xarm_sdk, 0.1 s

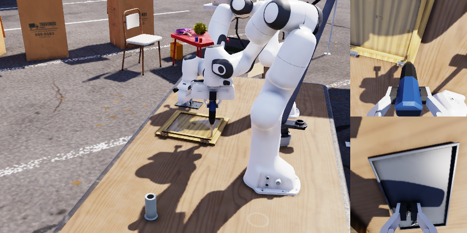R 529 -300 16, 0 0 -100, -27 -96 0, 6. L 323 80 188, -1 -1 -100, -98 -18 1, 32. Camera 34 1705 901, 25 -87 -43, -96 -28 0
right.set_servo_cartesian([528.8, -299.6, 16.3, -179.9, -0.1, -15.4])
right.set_gripper_position(69)
left.set_servo_cartesian([322.6, 80.3, 188.2, 179.6, -0.4, -79.7])
left.set_gripper_position(344)

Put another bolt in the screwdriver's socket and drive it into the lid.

right.set_gripper_position(72)
left.set_servo_cartesian([321.8, 81.3, 182.9, 179.8, -0.5, -79.9])
left.set_gripper_position(0)
